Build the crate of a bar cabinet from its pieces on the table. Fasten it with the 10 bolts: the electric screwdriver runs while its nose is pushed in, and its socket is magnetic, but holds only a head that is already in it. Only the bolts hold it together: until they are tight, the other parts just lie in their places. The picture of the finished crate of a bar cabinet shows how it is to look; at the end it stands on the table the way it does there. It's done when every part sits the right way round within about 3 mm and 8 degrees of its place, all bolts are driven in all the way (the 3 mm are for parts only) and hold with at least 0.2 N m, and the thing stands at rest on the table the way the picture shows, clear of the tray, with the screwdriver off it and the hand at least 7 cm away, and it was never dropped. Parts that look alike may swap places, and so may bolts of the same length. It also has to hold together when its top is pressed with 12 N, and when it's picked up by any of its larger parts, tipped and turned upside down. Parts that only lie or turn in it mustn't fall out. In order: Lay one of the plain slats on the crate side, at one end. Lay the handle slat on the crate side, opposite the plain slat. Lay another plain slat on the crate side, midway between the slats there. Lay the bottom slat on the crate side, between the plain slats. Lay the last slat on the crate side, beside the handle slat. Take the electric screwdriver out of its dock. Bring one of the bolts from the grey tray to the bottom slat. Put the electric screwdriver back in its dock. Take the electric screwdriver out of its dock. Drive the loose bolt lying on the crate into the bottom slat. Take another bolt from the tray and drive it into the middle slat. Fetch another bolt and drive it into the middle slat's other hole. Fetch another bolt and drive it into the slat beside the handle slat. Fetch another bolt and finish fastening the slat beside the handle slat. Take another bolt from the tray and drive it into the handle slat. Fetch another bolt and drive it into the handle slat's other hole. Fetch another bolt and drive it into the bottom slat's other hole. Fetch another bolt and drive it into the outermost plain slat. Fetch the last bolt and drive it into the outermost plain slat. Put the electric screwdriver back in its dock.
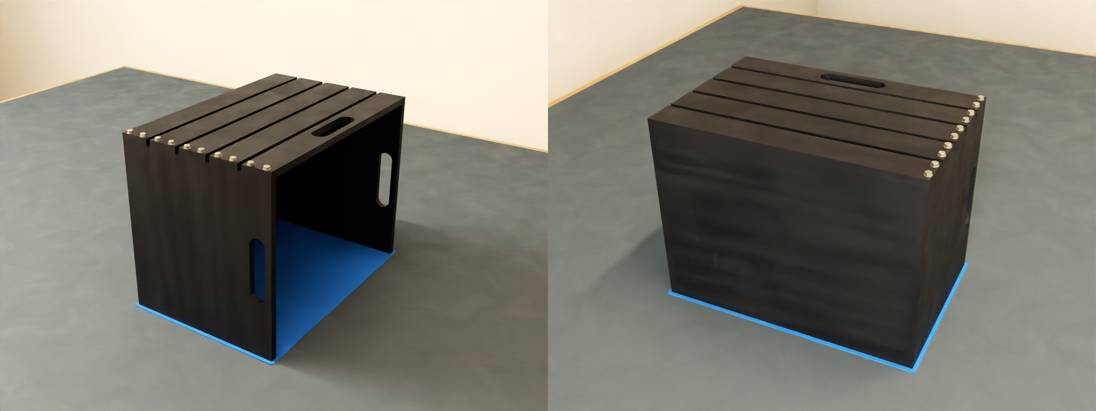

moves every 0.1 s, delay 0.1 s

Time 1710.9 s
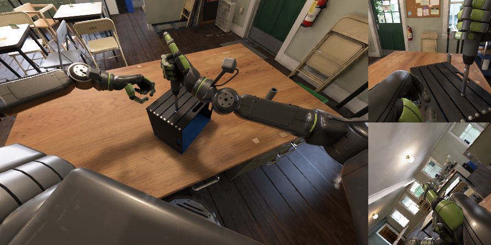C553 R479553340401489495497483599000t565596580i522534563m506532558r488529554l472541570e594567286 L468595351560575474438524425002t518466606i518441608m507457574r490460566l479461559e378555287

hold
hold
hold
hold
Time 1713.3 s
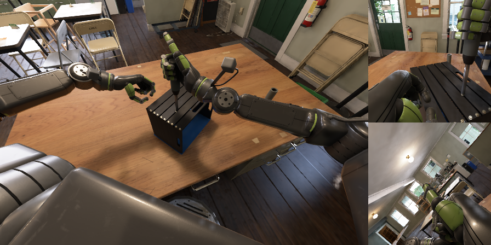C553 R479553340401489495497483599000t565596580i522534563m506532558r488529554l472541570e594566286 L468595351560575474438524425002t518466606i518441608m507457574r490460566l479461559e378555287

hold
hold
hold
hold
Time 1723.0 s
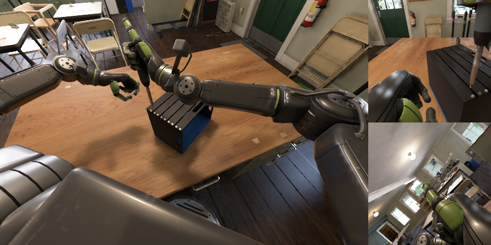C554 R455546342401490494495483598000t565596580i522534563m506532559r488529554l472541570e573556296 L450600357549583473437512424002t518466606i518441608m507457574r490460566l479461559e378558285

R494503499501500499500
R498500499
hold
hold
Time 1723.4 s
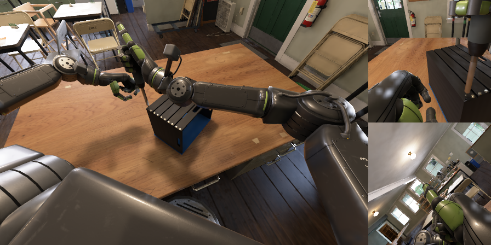C554 R450549343401490494495482598000t565596580i522534563m506532559r488529554l472541570e569557297 L450600357549583472437512424002t518466606i518441608m507457574r490460566l479461559e378558285

hold
hold
hold
hold
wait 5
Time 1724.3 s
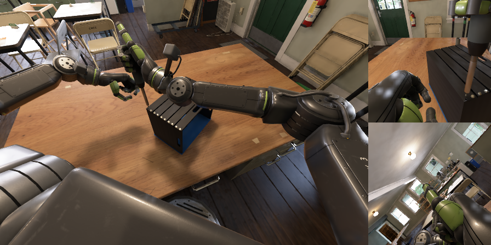C554 R450548343401491494496482598000t565596580i522534563m506532559r488529554l472541570e569557297 L450600357549583473437512424002t518466606i518441608m507457574r490460566l479461559e378558285

hold
hold
hold
hold
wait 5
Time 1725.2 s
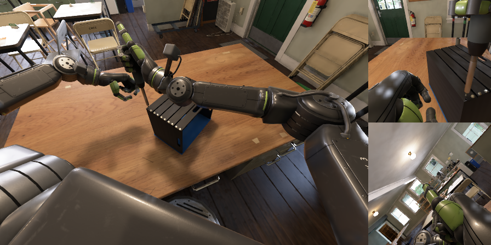C554 R450548343401491494496483598000t565596580i522534563m506532559r488529554l472541570e569557297 L450600357549583473437512424002t518466606i518441608m507457574r490460566l479461559e378558285

hold
hold
hold
hold
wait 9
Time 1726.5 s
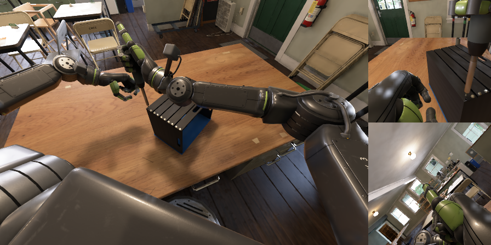C554 R450548343401491494496482598000t565596580i522534563m506532559r488529554l472541570e569557297 L450600357549583473437512424002t518466606i518441608m507457574r490460566l479461559e378558285

hold
hold
hold
hold
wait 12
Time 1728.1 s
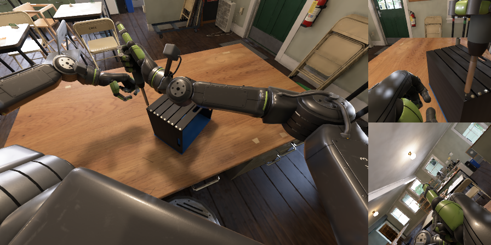C554 R450548343401491494496482598000t565596580i522534563m506532559r488529554l472541570e569557297 L450600357549583473437512424002t518466606i518441608m507457574r490460566l479461559e378558285

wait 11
R500499498
R500499497
R499500497
R498501497
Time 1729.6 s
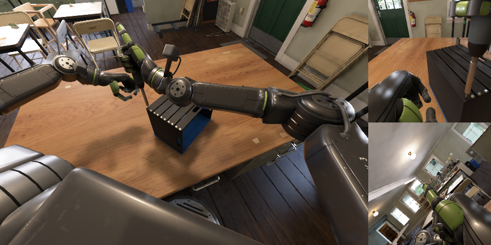C554 R449549343401490494496483598000t565596580i522534563m506532559r488529554l472541570e569557297 L450600357549583472437512424002t518466606i518441608m507457574r490460566l479461559e378558285

R498502497
R500501498
R501501498
R501501498
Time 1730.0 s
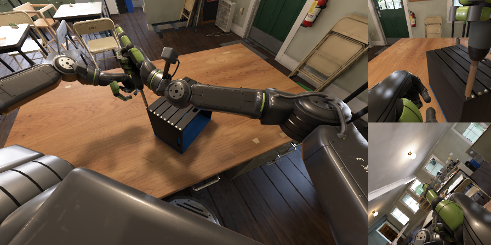C554 R449550342401491494496482598000t565596580i522534563m506532559r488529554l472541570e568558297 L450600357549583473437512424002t518466606i518441608m507457574r490460566l479461559e378558285

R500501498
hold
hold
hold
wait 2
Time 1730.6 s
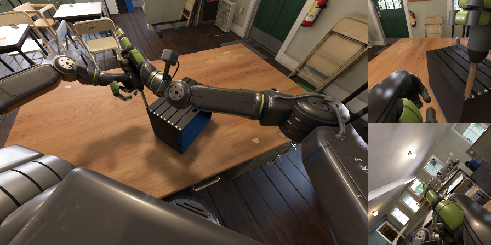C554 R449551342401491494495482598000t565596580i522534563m506532559r488529554l472541570e568559297 L450600357549583472437512424002t518466606i518441608m507457574r490460566l479461559e378558285

hold
hold
hold
hold
hold
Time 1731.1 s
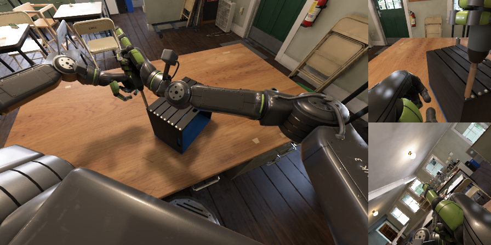C554 R448551342401491494495482598000t565596580i522534563m506532559r488529554l472541570e568559297 L450600357549583473437512424002t518466606i518441608m507457574r490460566l479461559e378558285

hold
hold
hold
hold
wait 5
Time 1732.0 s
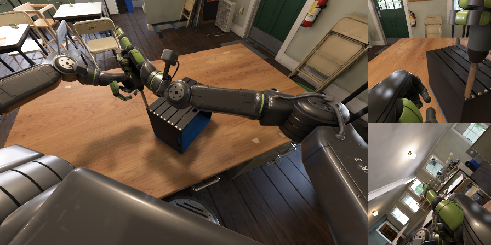C554 R448551342401491494495482598000t565596580i522534563m506532559r488529554l472541570e568559297 L450600357549583473437512424002t518466606i518441608m507457574r490460566l479461559e378558285

hold
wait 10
R501500498
R501501499
R502503499499500500500
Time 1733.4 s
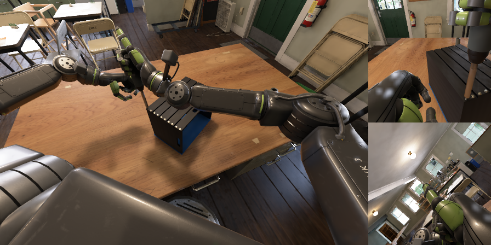C554 R449551342401491494495482598000t565596580i522534563m506532559r488529554l472541570e568559297 L450600357549583473437512424002t518466606i518441608m507457574r490460566l479461559e378558285

R502504499
R502505498500500501500e498507499
R502506498
R501506499499500501500
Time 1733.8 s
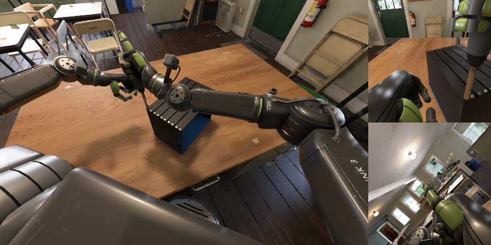C553 R449553342401490494495482598000t565596580i522534563m506532559r488529554l472542570e568562297 L450600357549583473437512424002t518466606i518441608m507457574r490460566l479461559e378558286

R501505499
hold
hold
hold
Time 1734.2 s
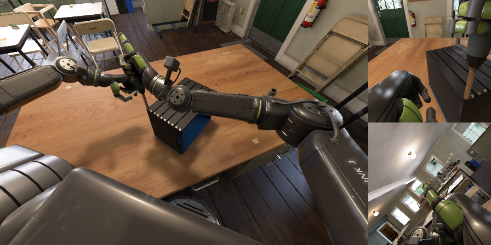C553 R449554343401490494495482598000t565596580i522534563m506532559r489529554l472542570e568563297 L450601357549583472437512424002t518466606i518441608m507457574r490460566l479461559e378558286

hold
R501504499
hold
hold
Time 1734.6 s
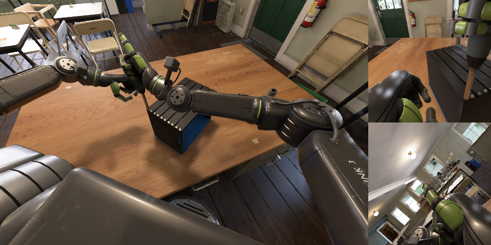C553 R449554343401490494495482598000t565596580i522534563m506532559r489529554l472541570e568563297 L450601357549583473437512424002t518466606i518441608m507457574r490460566l479461559e378558286

hold
R500503498
hold
hold
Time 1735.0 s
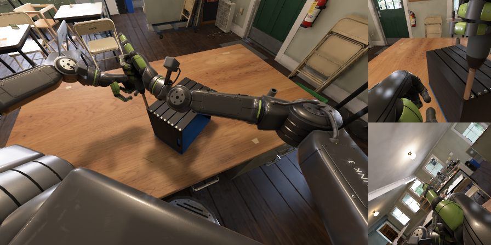C553 R449554343401490494495482598000t565596580i522534563m506532559r489529554l472542570e568563297 L450601357549583473437512424002t518466606i518441608m507457574r490460566l479461559e378557286

R501503498
hold
R501504498
hold
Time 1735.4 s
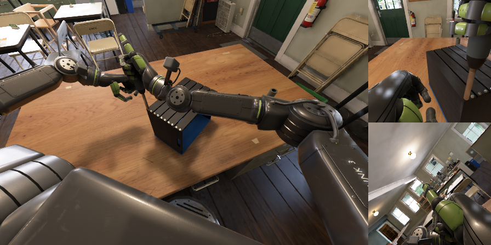C553 R449554343401490494495482598000t565596580i522534563m506532559r489529554l472542570e568563297 L450601357549583473437512424002t518466606i518441608m507457574r490460566l479461559e378558286

hold
hold
hold
hold
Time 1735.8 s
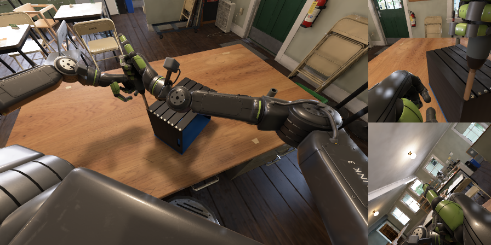C553 R449555342401490493495482598000t565596580i522534563m506532559r489529554l472542570e568563297 L450601357549583473437512424002t518466606i518441608m507457574r490460566l479461559e378558286

hold
hold
hold
hold
